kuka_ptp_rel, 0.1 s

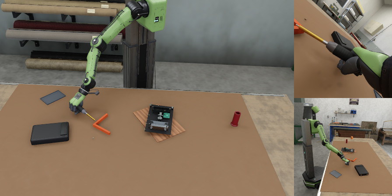R joints -14 53 52 -30 79, 273 -740 768, -4 -27 -96, 43 -87 23, 0, tips 35 64 103, 20 37 68, 5 37 67, -9 34 61. Torso joints 759. Base. Camera 1659 -1142 1953, -65 46 -60, 55 84 4

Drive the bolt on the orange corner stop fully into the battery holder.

PTP_REL {A1 -0.08, A2 0.05, A3 0.02, A4 0.03, A5 0.08}
